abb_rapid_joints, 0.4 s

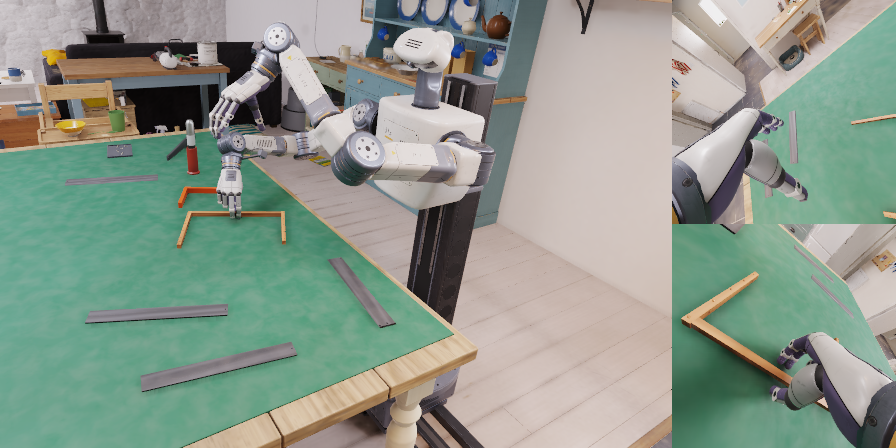R joints 22 56 -15 98 88 -79 -49, 498 -334 15, 0 0 -100, 41 91 0, 35, tips 15 22 125, 24 72 125, 6 72 125, -10 40 66, -21 39 59. L joints 96 -2 -48 74 43 -115 53, 588 -47 384, 0 0 -100, -100 0 0, 96, tips 15 12 123, 21 -106 124, 4 -106 125, -13 -107 122, -28 -104 102. Torso joints 579. Base. Camera 991 1026 733, -48 -74 -46, -85 52 6
T_ROB_R: MoveAbsJ [22.2,55.6,-15.2,98.0,87.6,-79.1,-49.5], vmax, fine, tool0;
T_ROB_R: g_MoveTo 35.5;
T_ROB_R: Set_thumb [15.2,21.7,124.5];
T_ROB_R: Set_index [24.0,72.1,125.1];
T_ROB_R: Set_middle [6.0,72.2,125.3];
T_ROB_R: Set_ring [-9.7,40.0,66.1];
T_ROB_R: Set_little [-21.3,39.2,59.5];
T_ROB_L: MoveAbsJ [95.9,-2.3,-47.9,73.9,43.3,-115.1,53.1], vmax, fine, tool0;
T_ROB_L: g_MoveTo 96.0;
T_ROB_L: Set_thumb [15.1,12.0,123.1];
T_ROB_L: Set_index [21.1,-105.6,124.2];
T_ROB_L: Set_middle [4.0,-106.2,125.3];
T_ROB_L: Set_ring [-12.6,-106.9,121.5];
T_ROB_L: Set_little [-28.1,-104.4,102.2];
Set_torso [578.7];
Set_base [0.0,0.0,0.0];

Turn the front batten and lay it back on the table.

T_ROB_R: MoveAbsJ [22.1,55.6,-15.2,98.0,87.5,-79.1,-49.5], vmax, fine, tool0;
T_ROB_R: g_MoveTo 26.1;
T_ROB_R: Set_thumb [15.0,26.5,124.4];
T_ROB_R: Set_index [24.0,68.1,125.1];
T_ROB_R: Set_middle [6.0,67.2,125.3];
T_ROB_R: Set_ring [-9.7,40.0,66.2];
T_ROB_R: Set_little [-21.4,39.3,59.9];
T_ROB_L: MoveAbsJ [95.9,-2.3,-47.9,73.9,43.3,-115.1,53.0], vmax, fine, tool0;
